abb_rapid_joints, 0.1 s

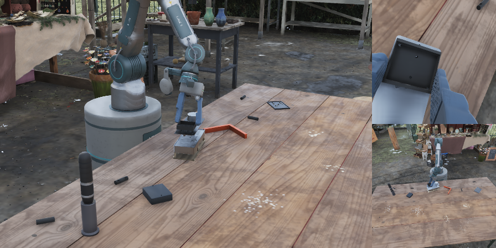R joints 12 12 132 -49 38 -79, 406 -194 131, 2 -48 -88, -96 -26 12, 60. Torso joints 77. Base. Camera 1203 -1580 703, -46 82 -34, 87 49 1
MoveAbsJ [11.6,12.5,132.1,-48.6,38.4,-78.6], vmax, fine, tool0;
g_MoveTo 60.5;
Set_torso [77.4];
Set_base [0.0,0.0,0.0];

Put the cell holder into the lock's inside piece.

MoveAbsJ [12.8,13.1,132.0,-47.8,37.1,-79.5], vmax, fine, tool0;
g_MoveTo 50.8;
Set_base [0.1,0.3,0.0];
